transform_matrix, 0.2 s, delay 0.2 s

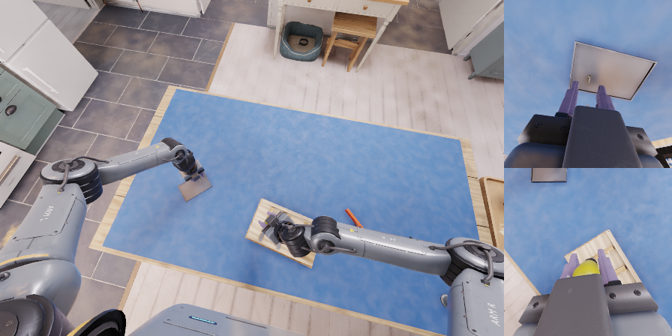R 304 -25 181, 28 42 -86, 84 -54 1, 37. L 453 340 38, 3 2 -100, -73 68 0, 36. Base. Camera 215 12 931, 35 8 -93, 21 -98 0
right matrix: 0.461 0.842 0.281 0.304 0.731 -0.540 0.418 -0.025 0.503 0.012 -0.864 0.181; gripper: 0.037
left matrix: -0.679 -0.733 0.026 0.453 -0.733 0.680 0.022 0.340 -0.034 -0.004 -0.999 0.038; gripper: 0.036
base: 0.000 0.000 0.000

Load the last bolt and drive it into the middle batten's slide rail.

right matrix: 0.462 0.841 0.281 0.303 0.733 -0.541 0.413 -0.027 0.499 0.015 -0.866 0.177; gripper: 0.000
left matrix: -0.679 -0.733 0.025 0.453 -0.733 0.680 0.022 0.340 -0.033 -0.003 -0.999 0.038
